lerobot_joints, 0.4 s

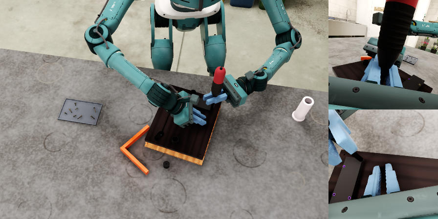R joints 78 33 -84 75 -64 54 -55, 568 -45 826, 8 71 -70, 99 -10 1, 11. L joints 40 28 -48 93 -56 27 -76, 535 -26 902, 34 -94 8, -94 -35 -5, 10. Torso joints 272. Base. Camera 1154 -239 1830, -54 6 -84, 10 100 0
{"right_j1.pos": 77.8, "right_j2.pos": 32.5, "right_j3.pos": -84.4, "right_j4.pos": 74.5, "right_j5.pos": -64.0, "right_j6.pos": 54.3, "right_j7.pos": -55.4, "right_grip.pos": 10, "left_j1.pos": 39.6, "left_j2.pos": 28.0, "left_j3.pos": -47.5, "left_j4.pos": 92.9, "left_j5.pos": -56.2, "left_j6.pos": 26.7, "left_j7.pos": -76.5, "left_grip.pos": 9, "t1.pos": 272.3, "forward.pos": 0.0, "left.pos": 0.0, "turn_left.pos": 0.0}

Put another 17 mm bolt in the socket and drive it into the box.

{"right_j1.pos": 76.6, "right_j2.pos": 31.4, "right_j3.pos": -86.4, "right_j4.pos": 73.2, "right_j5.pos": -65.6, "right_j6.pos": 54.3, "right_j7.pos": -55.3, "right_grip.pos": 10, "left_j1.pos": 41.3, "left_j2.pos": 27.9, "left_j3.pos": -48.3, "left_j4.pos": 92.4, "left_j5.pos": -56.7, "left_j6.pos": 26.2, "left_j7.pos": -75.3, "left_grip.pos": 0, "t1.pos": 271.7, "forward.pos": 0.0, "left.pos": -0.1, "turn_left.pos": 0.0}
